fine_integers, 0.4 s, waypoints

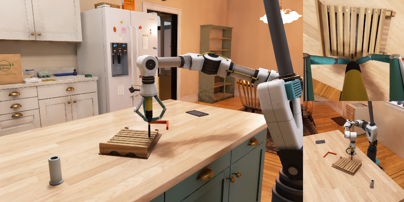R 579 267 109, 2 -3 -100, 3 -100 3, 20, tips 0 -17 166, 13 7 166, -16 8 166. Base. Camera -173 1043 446, 67 -71 -20, -73 -69 -1
57938,26731,10923,31103,483,324,2007,0,-1710,16579,1293,718,16607,-1566,763,16580,0,0,0

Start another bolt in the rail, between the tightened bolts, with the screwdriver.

57968,26629,10709,31043,495,320,517,0,531,14999,-496,-294,15306,1122,-1224,14179,-1,-56,0
